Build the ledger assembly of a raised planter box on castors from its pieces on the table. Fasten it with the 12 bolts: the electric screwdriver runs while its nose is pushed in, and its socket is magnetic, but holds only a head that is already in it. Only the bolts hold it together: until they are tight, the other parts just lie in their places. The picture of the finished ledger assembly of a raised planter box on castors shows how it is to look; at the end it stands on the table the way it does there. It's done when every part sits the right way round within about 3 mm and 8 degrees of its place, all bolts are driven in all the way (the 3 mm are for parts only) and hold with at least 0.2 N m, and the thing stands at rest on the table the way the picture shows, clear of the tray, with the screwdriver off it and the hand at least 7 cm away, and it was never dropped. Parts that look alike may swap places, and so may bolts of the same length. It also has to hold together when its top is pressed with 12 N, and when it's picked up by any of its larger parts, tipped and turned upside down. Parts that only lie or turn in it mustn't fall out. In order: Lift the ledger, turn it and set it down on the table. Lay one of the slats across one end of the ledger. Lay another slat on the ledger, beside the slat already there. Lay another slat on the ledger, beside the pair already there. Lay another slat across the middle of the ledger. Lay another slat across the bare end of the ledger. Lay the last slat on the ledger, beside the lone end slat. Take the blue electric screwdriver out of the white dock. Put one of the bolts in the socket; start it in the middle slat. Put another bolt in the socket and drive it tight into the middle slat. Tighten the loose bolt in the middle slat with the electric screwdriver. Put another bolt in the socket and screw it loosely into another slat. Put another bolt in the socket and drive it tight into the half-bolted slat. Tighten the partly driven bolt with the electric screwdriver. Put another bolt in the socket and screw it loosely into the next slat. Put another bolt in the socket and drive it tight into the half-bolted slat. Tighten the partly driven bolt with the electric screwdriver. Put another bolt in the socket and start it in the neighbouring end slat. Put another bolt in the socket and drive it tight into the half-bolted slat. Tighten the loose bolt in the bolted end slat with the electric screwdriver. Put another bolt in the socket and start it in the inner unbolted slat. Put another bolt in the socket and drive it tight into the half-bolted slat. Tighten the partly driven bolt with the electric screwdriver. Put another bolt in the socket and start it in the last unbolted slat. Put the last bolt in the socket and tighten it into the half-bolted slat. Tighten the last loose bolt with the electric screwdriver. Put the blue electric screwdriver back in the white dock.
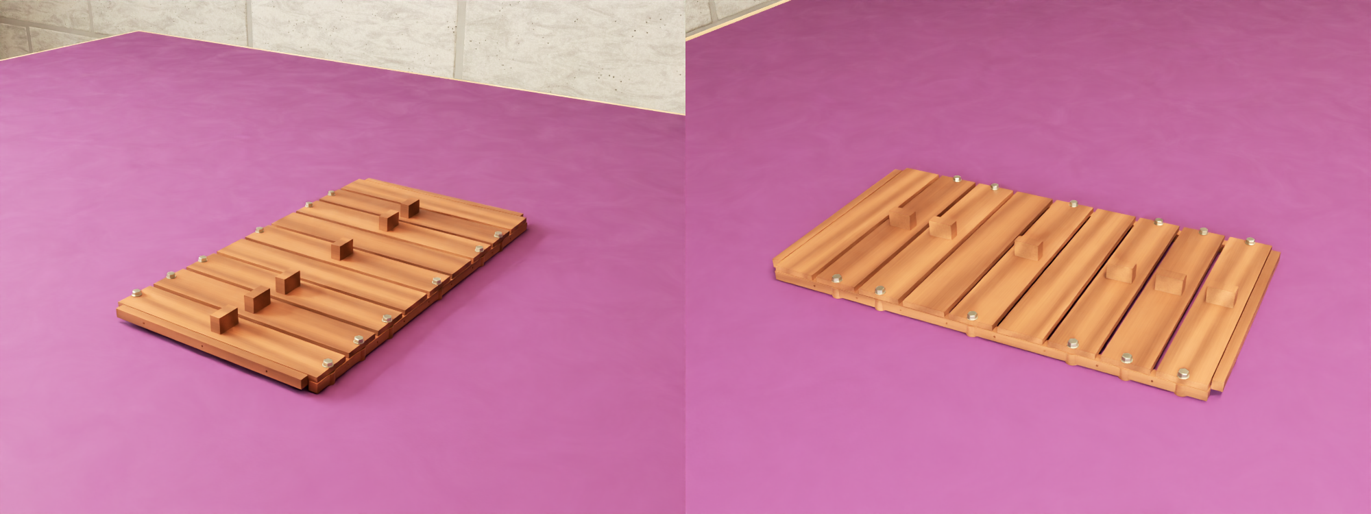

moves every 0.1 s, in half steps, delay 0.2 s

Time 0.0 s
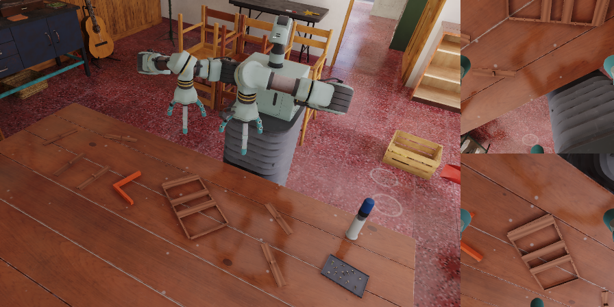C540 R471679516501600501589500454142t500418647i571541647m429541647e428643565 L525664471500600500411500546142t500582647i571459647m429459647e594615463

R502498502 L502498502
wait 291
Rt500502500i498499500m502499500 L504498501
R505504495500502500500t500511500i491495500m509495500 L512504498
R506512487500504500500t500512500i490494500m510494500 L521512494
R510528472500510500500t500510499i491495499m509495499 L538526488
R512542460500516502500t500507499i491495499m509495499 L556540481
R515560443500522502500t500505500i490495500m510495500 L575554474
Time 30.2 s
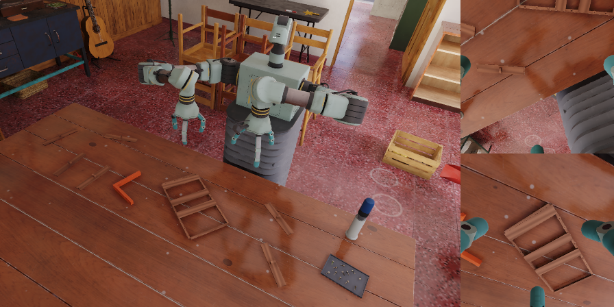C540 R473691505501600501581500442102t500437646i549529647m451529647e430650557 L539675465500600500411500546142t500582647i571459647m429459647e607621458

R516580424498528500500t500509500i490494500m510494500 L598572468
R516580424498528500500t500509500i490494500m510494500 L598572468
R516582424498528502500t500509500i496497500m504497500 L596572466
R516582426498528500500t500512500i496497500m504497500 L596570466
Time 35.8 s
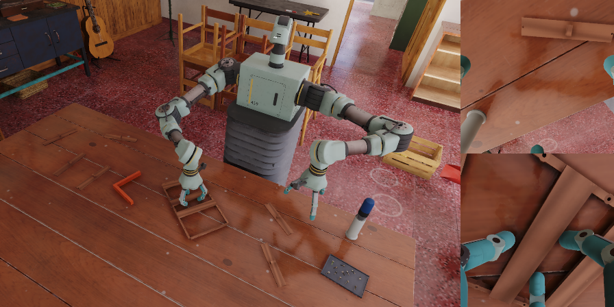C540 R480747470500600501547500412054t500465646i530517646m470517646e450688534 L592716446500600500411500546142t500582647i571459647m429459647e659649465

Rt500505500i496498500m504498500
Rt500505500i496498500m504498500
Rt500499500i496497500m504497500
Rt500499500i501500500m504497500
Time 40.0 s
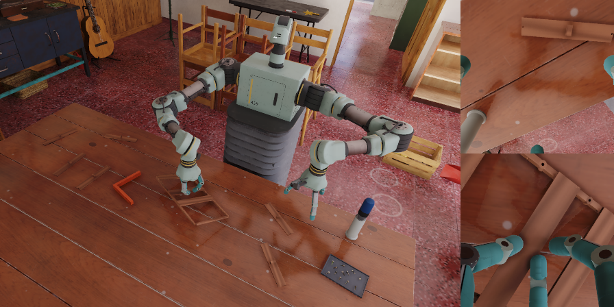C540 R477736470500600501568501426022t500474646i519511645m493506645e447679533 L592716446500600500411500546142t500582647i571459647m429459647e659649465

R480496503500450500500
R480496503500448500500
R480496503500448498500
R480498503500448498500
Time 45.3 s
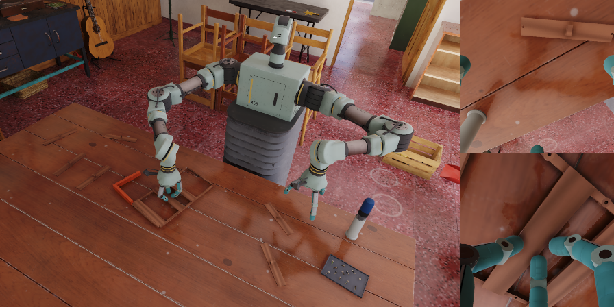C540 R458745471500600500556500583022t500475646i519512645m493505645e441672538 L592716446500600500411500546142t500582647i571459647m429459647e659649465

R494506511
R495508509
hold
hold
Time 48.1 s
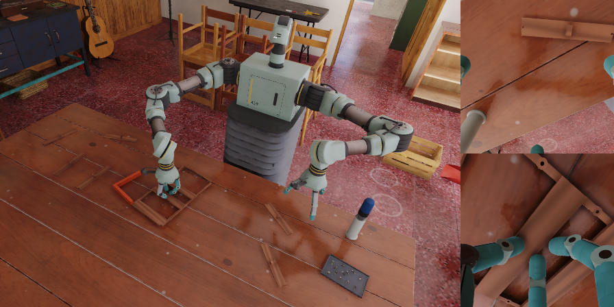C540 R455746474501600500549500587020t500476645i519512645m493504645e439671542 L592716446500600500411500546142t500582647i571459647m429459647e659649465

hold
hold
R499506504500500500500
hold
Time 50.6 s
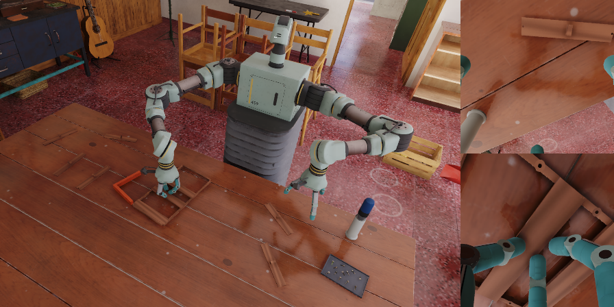C540 R455746475500600499548500588019t500477645i519512645m494504645e438671543 L592716446500600500411500546142t500582647i571459647m429459647e659649465

R493508509
hold
hold
hold
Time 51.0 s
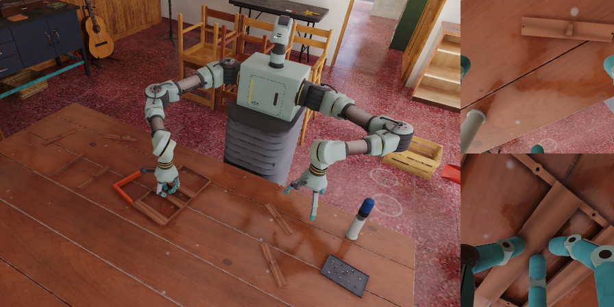C540 R454746476500600499548501588020t500477645i519512645m493505645e438671544 L592716446500600500411500546142t500582647i571459647m429459647e659649465

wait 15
Rt500499501i501500500m497501500
Rt500497501i503501501m489506501
Rt500497502i504502502m484508502
Rt500496502
Rt500496503m492504501
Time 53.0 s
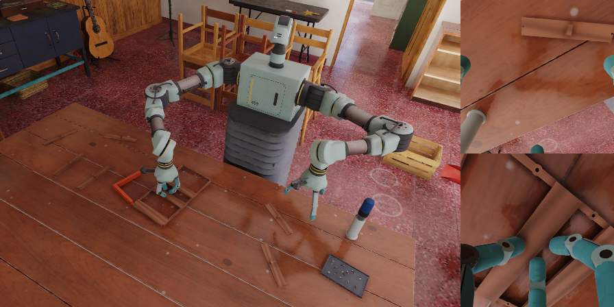C540 R454746476500600499548501588025t500477645i521512645m487508645e437671544 L592716446500600500411500546142t500582647i571459647m429459647e659649465

Rt500492503i503502500m494504500
Rt500491503
Rt500490503
Rt500489503
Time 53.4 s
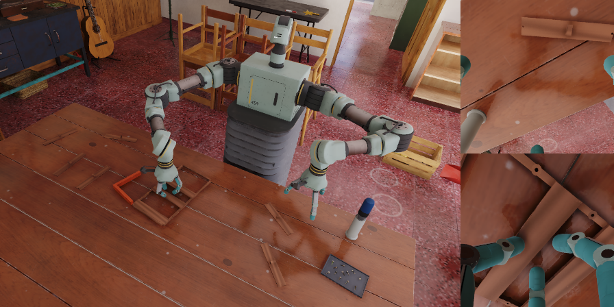C540 R454745476500600499548501588037t500476645i524514647m476514647e437671544 L592716446500600500411500546142t500582647i571459647m429459647e659649465

Rt500485503i503502500m497502500
Rt500484503i503502500
Rt500483503m498501500
Rt500484503
Rt500482503i502501500m498501500
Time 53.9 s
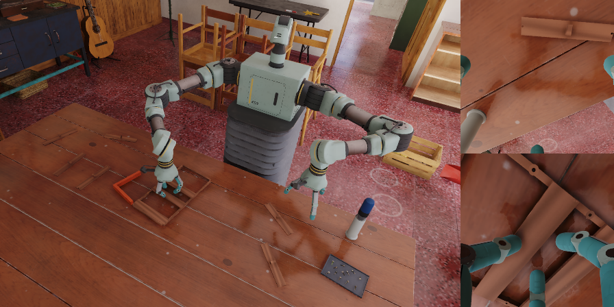C540 R454745476500600499548501588045t500472645i527516647m472516647e437671544 L592716446500600500411500546142t500582647i571459647m429459647e659649465

R496506501t500482503
R496496501
R500470500t500501500
R502446502t500501499i508505500m492505500
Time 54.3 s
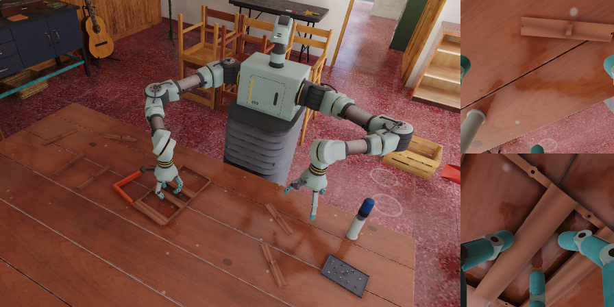C540 R454746477500600499548501588058t500457648i529517647m470517647e437671544 L592716446500600500411500546142t500582647i571459647m429459647e659649465

R503436506t500495498i514508500m486508500
R501434504t500500499i506504500m494503500
R500444502t500494500i509505500m491505500
R498458500t500490500i511506500m489506500
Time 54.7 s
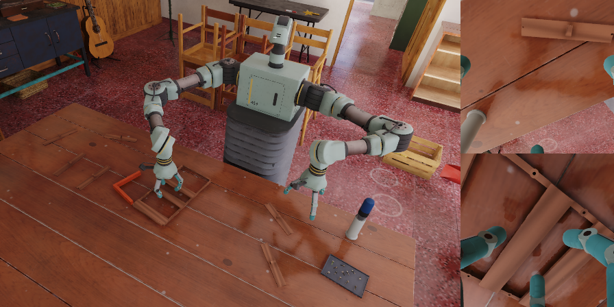C540 R454740476500600500548500588071t500453647i536521647m463521647e437667544 L592716446500600500411500546142t500582647i571459647m429459647e659649465

R500476502
hold
hold
hold
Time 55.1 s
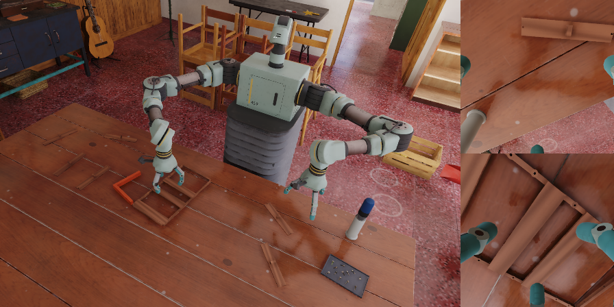C540 R454732476500600500548500588096t500444647i548528647m452528647e436663545 L592716446500600500411500546142t500582647i571459647m429459647e659649465

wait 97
R500498500
R505498493500506500500
R513500482500512500500
R524502464500524500500
R534506446500534500500
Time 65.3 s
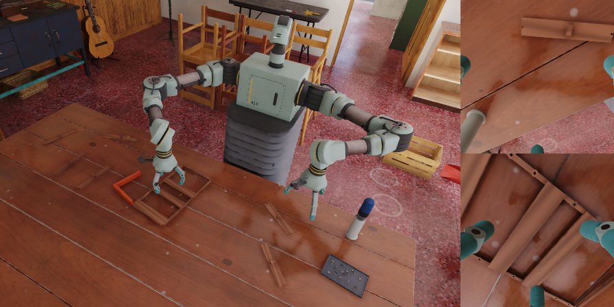C540 R454732476500600500549500587100t500442647i550529647m450529647e436663544 L592716446500600500411500546142t500582647i571459647m429459647e659649465

R545508428500544500500
R553510416500550500500
R558510411498554500500
R558508409498556500500
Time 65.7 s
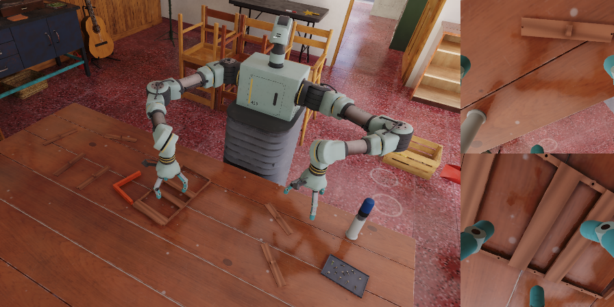C540 R459733468501600500563499577100t500442647i550529647m450529647e442664536 L592716446500600500411500546142t500582647i571459647m429459647e659649465

R556508410498556500500
R553510414500552500500
R547518425498546500500
R537526443498536502500
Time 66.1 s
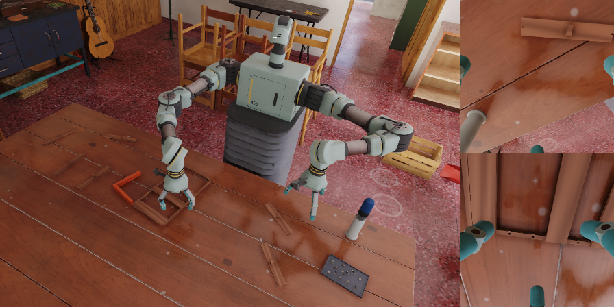C540 R469735452501600500585499553100t500442647i550529647m450529647e457667521 L592716446500600500411500546142t500582647i571459647m429459647e659649465

R522534464498526502500
R509538482498516500500
R500538498
R497532505498502500500
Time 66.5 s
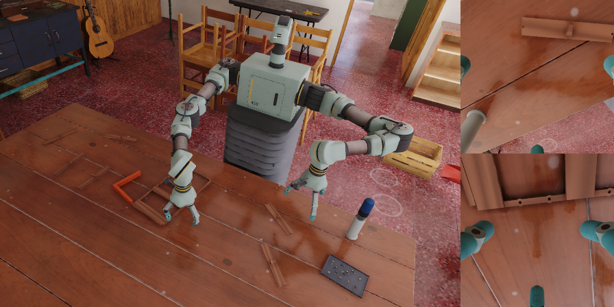C540 R476740440501600500595499531100t500442647i550529647m450529647e475671510 L592716446500600500411500546142t500582647i571459647m429459647e659649465

R499522508
R499512506
hold
hold
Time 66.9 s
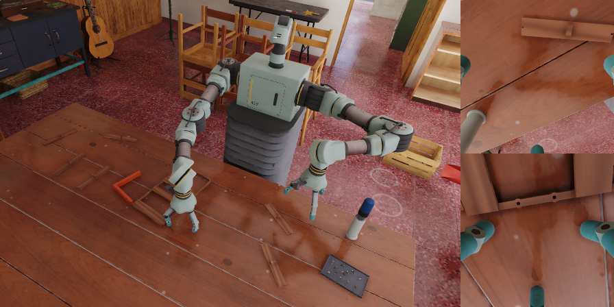C540 R476746439501600500596499528100t500442647i550529647m450529647e480674509 L592716446500600500411500546142t500582647i571459647m429459647e659649465

hold
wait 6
R499496508
R497496509
R496496511
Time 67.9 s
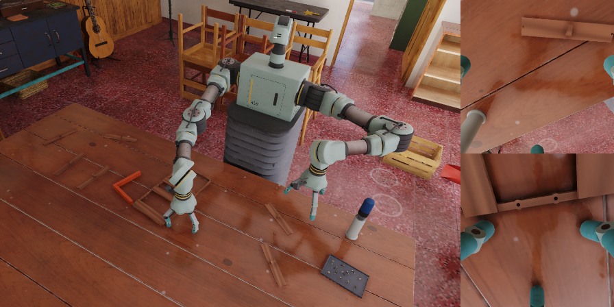C540 R475747439500600500596500528100t500442647i550529647m450529647e481675509 L592716446500600500411500546142t500582647i571459647m429459647e659649465

R496496511
R494496511
R494496511
R494496511
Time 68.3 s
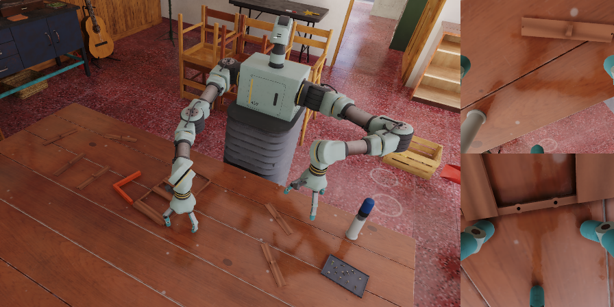C540 R475747439500600500596500528100t500442647i550529647m450529647e479675509 L592716446500600500411500546142t500582647i571459647m429459647e659649465

R494496511
R494496511
hold
R495498509
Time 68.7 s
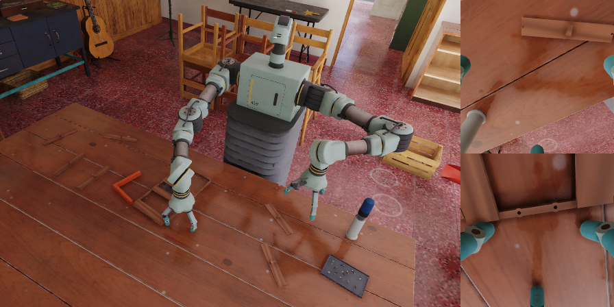C540 R474747440500600500596500528100t500442647i550529647m450529647e477675510 L592716446500600500411500546142t500582647i571459647m429459647e659649465

hold
hold
hold
hold
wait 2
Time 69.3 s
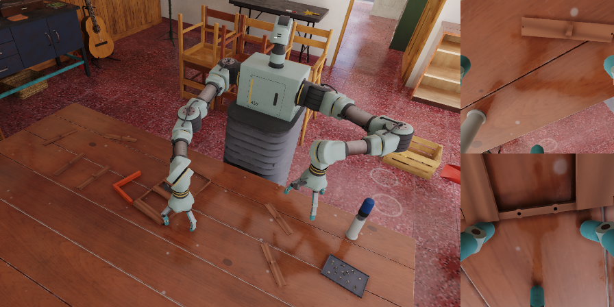C540 R473747441500600500596500528100t500442646i550529647m450529647e475675511 L592716446500600500411500546142t500582647i571459647m429459647e659649465

hold
hold
hold
Rt500499500
hold
hold
hold
hold
Rt500498500
hold
hold
hold
hold
hold
Rt500498499
hold
hold
Rt500497500
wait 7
Rt500498501
hold
hold
hold
hold
hold
hold
R501496506
R503494504t500497499
R507486503
R510474500
R517452507t500499500
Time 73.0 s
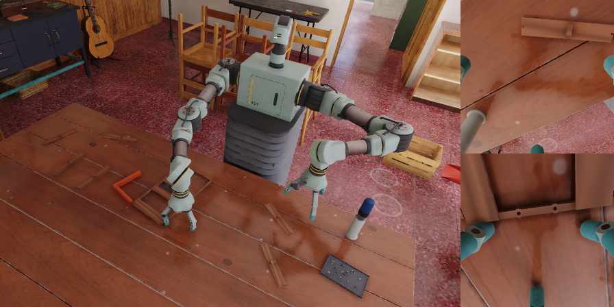C540 R473747441500600500596500528100t500442647i550529647m450529647e475675511 L592716446500600500411500546142t500582647i571459647m429459647e659649465

R521434515t500502500
R521424527e458466517
R519424531
R517436530
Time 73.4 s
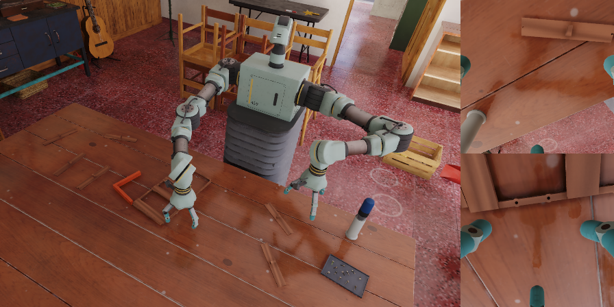C540 R475741441500600500596500528101t500440646i550529647m450529647e473671512 L592716446500600500411500546142t500582647i571459647m429459647e659649465

R512454524
R507474517
R504486510
hold
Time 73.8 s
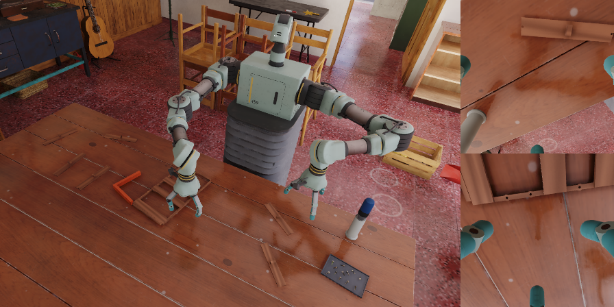C540 R478730445500600499596500528100t500441646i550529647m450529647e465666515 L592716446500600500411500546142t500582647i571459647m429459647e659648465

hold
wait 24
Rt500498501i503502500m497502500
Rt500491502i509505501m491505501
Rt500486502i516509501m484509501
